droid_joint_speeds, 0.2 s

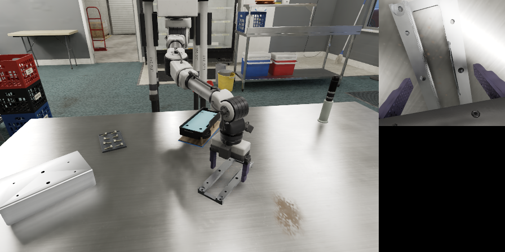R joints 12 81 -92 40 86 -82 72, 925 101 33, 0 0 -100, 69 73 0, 102. Torso joints 649. Base. Camera 1500 -92 520, -88 10 -47, 12 99 -1

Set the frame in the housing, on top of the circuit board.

[-0.01, -0.03, 0.00, -0.01, -0.02, 0.03, 0.00, 0.07, 0.000, 0.000, 0.000, 0.00]
